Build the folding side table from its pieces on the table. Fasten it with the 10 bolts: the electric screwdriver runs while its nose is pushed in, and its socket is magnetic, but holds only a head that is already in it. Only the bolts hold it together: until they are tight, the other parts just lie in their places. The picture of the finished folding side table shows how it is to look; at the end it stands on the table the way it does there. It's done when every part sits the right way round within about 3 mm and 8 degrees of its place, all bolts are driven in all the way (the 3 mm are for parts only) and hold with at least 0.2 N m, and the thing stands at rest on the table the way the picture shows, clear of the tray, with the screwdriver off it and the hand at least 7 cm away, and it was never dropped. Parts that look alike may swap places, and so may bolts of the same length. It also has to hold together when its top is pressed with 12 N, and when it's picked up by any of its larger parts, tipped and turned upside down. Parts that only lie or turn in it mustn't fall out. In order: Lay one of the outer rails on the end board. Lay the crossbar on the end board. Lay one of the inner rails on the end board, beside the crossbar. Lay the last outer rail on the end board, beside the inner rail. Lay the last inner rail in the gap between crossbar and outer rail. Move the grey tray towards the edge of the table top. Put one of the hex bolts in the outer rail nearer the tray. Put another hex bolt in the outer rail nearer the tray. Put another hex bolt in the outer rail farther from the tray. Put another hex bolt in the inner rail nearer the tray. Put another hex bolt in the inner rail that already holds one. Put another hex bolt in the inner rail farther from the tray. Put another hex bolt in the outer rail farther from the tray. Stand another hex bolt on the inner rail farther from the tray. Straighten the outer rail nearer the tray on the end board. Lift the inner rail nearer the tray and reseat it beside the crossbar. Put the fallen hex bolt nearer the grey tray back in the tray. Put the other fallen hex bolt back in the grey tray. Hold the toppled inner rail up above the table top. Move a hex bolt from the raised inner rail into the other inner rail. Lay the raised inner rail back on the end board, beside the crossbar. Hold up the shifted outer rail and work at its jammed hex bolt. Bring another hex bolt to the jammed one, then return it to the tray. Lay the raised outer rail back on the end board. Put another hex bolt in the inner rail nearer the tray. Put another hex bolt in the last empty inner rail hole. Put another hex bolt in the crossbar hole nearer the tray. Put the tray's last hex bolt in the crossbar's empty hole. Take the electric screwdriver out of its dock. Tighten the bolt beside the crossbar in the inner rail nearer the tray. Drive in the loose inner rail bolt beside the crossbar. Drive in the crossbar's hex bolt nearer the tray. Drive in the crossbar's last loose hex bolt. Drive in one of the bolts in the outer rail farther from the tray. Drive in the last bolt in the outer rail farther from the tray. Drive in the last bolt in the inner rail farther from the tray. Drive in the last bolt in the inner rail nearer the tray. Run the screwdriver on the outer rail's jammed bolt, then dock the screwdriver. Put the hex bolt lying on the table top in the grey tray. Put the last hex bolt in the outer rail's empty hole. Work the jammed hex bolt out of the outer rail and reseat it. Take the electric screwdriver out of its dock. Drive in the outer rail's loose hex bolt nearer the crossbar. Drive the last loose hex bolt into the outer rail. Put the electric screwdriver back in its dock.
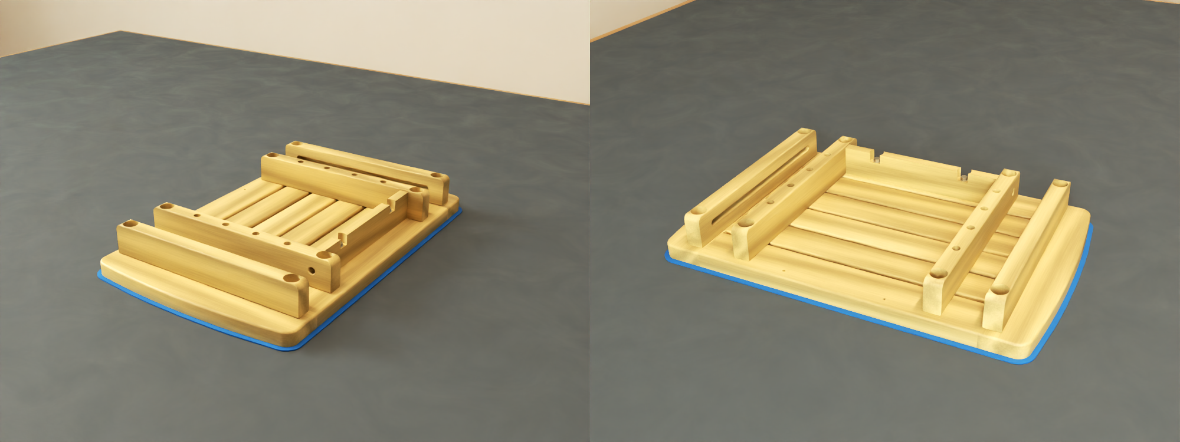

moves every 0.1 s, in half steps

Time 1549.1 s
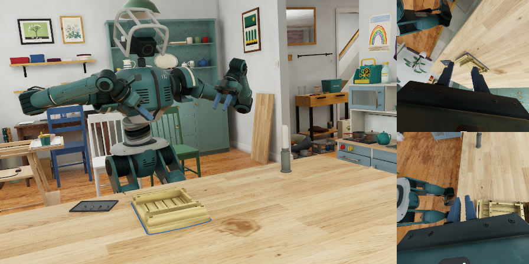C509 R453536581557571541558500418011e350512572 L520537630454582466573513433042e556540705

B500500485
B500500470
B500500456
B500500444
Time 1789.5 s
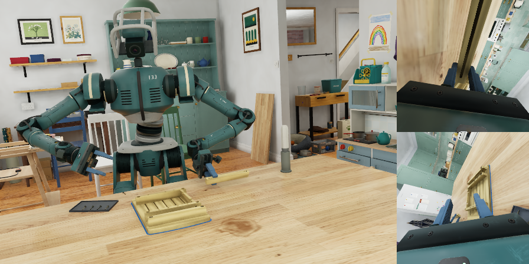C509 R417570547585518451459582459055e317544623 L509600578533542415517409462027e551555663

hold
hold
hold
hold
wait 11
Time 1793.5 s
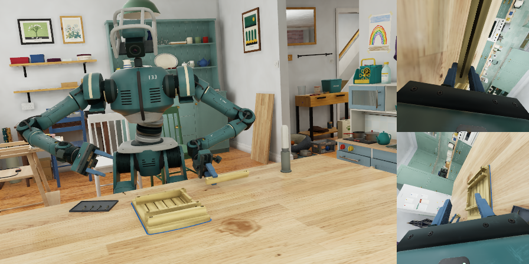C509 R417570547585518451459582459055e317544623 L509600578533542415517409462027e551555663

hold
hold
hold
hold
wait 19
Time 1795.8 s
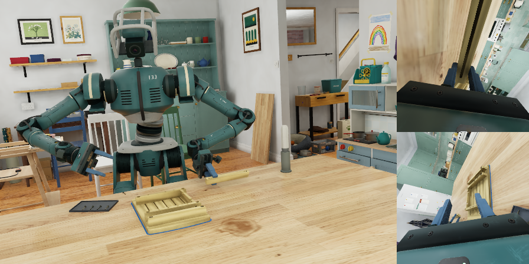C509 R417570547585518451459582459055e317544623 L509600578533542415517409462027e551555663

hold
hold
hold
hold
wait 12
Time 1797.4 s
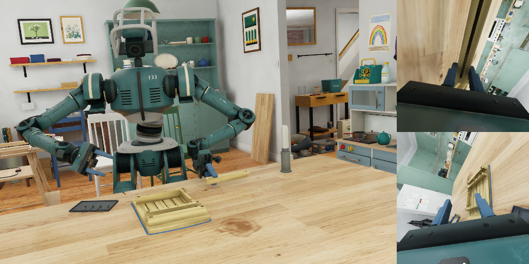C509 R417570547585518451459582459055e317544623 L509600578533542415517409462027e551555663

hold
hold
hold
hold
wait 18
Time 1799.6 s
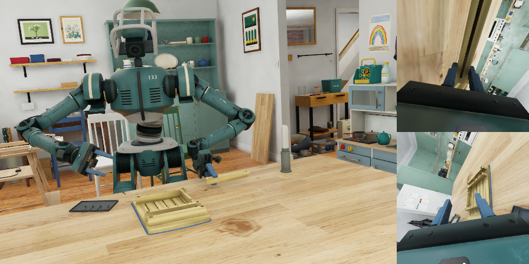C509 R417570547585518451459582459055e317544623 L509600578533542415517409462027e551555663

hold
hold
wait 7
R500500500497498500460 L500496500
R502500501494494501460 L500490500503500500500
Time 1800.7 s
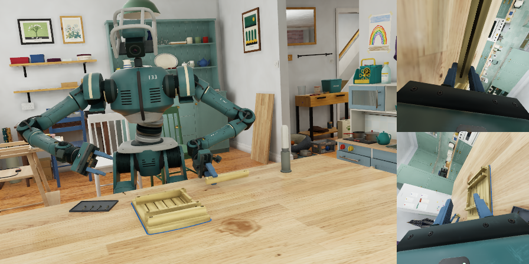C509 R417570547586518452459581459049e317544623 L509599578533542415517409462027e551555663

R503498502489490504460 L501480498506500502500
R503496502481484505500 L502468497512500504500
R505496504475478506500 L502460497518500506500
R505498506472476507500 L501452498521500509500
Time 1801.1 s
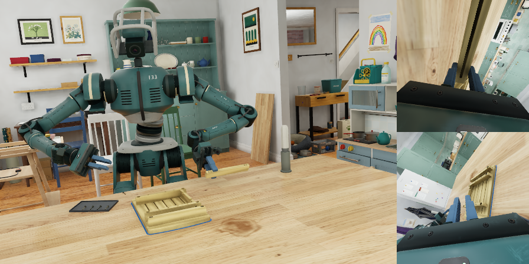C509 R418570548591515461463572441009e319547623 L509592577531552420520414452027e553551661

R504498505472476507500 L498454499520500510500
R504496505472476504500 L496466499513500512500
R505496504470476503500 L494478498505498516500
R505498504469476501500 L488478496502496524500
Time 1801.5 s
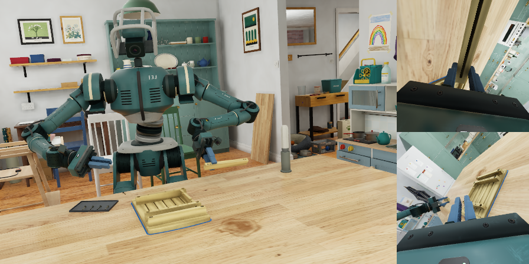C509 R419569549596511475474556421009e322550622 L509585577526561425530421446027e556546660

R502498504469476501500 L478476493504494531500
R502498504469478501500e521506483 L467476490505494534500
R505496504468478499500 L460478490505494536500
R505496504470478497500 L460480490508492536500
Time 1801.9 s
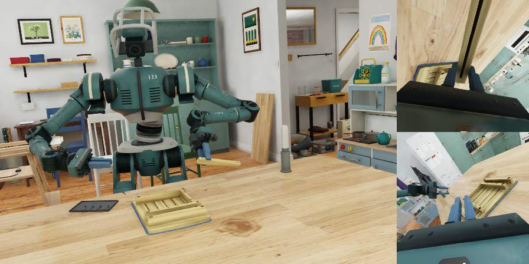C509 R420569550599506490489535407009e327553619 L501580575512569429551434445027e556545658

R504496505470478497500 L458484489508492536500e491504476
R502496504468478496500 L456488489509492534500
R502496504469480494500 L456490489510492533500
R504494505472482494500 L456492489512490534500
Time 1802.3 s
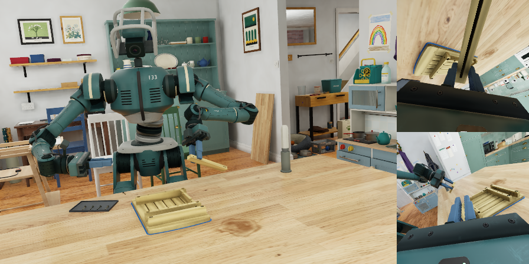C509 R420568550600502505504513401009e333555615 L492577572498575434570454445027e553547653

R504496505476484495500 L454494491512490534500
R502498501482488494500 L453494489513490532500
R500498500490494497500 L454494488516490532500
R500500500496498499500 L456496489516490532500
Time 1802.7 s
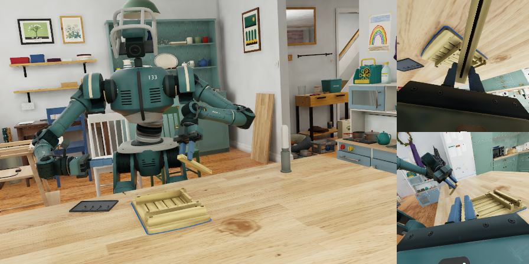C509 R420567551599500512512502401009e337556612 L482576570484580442582479448027e549551647

L456496489516488532500
L454496491517488531500
L456496489518490529500
L454498491521490529500
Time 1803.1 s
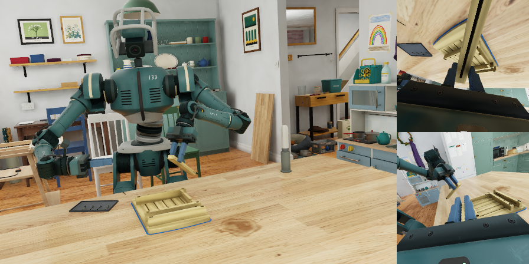C509 R420567551599500512512501401009e337556612 L473575567470582451589505454027e543555642

L454500491521488529500
L456500492522488527500
L456500492522488527500
L456498492523488525500
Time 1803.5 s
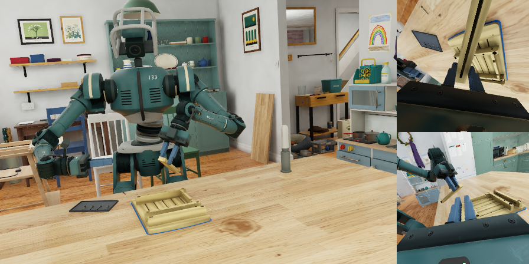C509 R420567551599500512512501401009e337556612 L463576565457581461589530465027e536559637

L455500493525488524500
L456498495525490524500
L455498493526490525500
L455498493527490523500
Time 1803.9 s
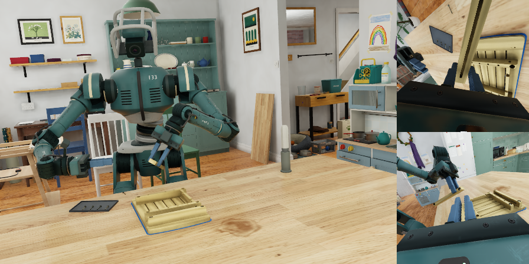C509 R420567551599500512512501401009e337556612 L454575564445579473583552480027e528562633

L453500492529490522500
L454500491530490520500
L456500492528490519500
L456500492527490518500
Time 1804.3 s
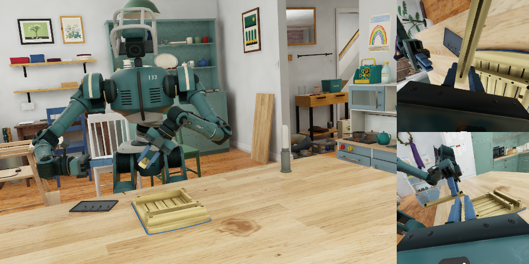C509 R420568551599500512512501401009e337556612 L444575562435574485575566499027e520563628

L456502492522492514500
L457502490517496511500
L459502491511498506500
L460504493
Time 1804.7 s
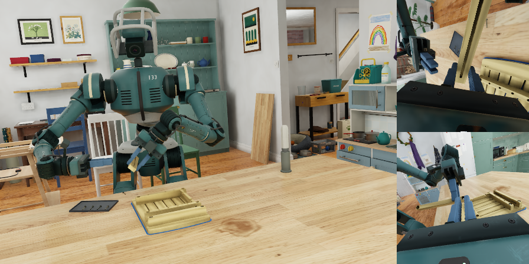C509 R420568551599500512512501401009e337556612 L435576560430571491571570509027e512563624

L468506493
L478504496
L490502497
L496500499
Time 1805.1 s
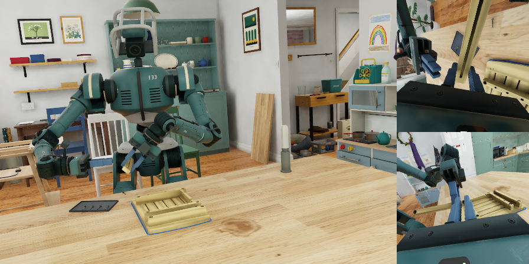C509 R420567551599500512512501401009e337556612 L431577559431571491571570509027e508563622

hold
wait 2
L500500500502500501500
hold
hold
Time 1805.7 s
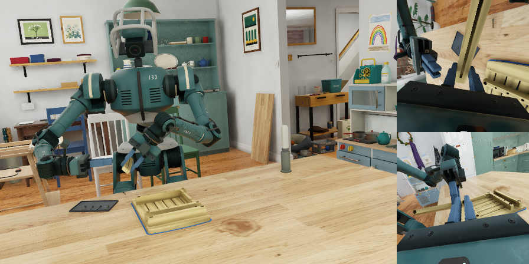C509 R420567551599500512512501401009e337556612 L430577559430571491570570509027e508563622

hold
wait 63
R504504501
R510508503
R516510505
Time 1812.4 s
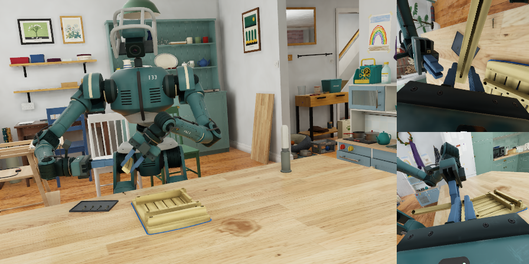C509 R422569551599500512512501401009e338556612 L430577559430571491570570509027e508563622

R521512506
R524512505
R525510504
R519508502
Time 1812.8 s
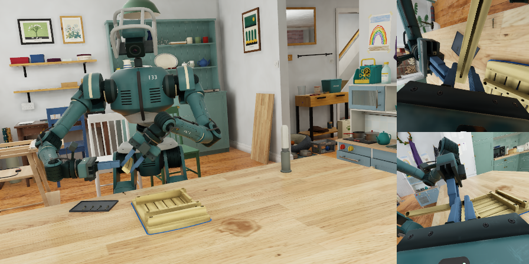C509 R426571552599500512512501401009e340558612 L430577559430571491570570509027e508563622

R512506501
hold
hold
hold
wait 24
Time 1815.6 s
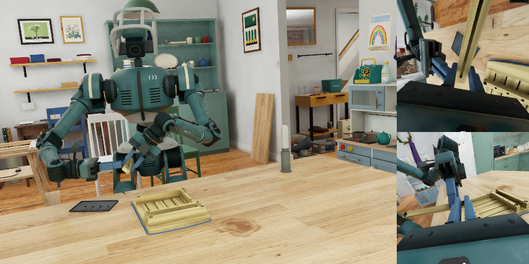C509 R428571552599500512512501401009e341558612 L430577559430571491570570509027e508563622

hold
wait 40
R500502500
R503502500
R503502500
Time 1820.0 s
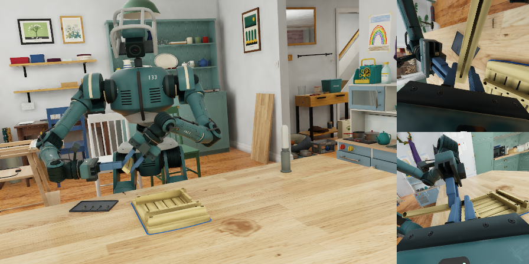C509 R428572552599500512512501401009e341558611 L430577559430571491570570509027e508563622

R503502500
R501504498
hold
R503502500
hold
R504502501
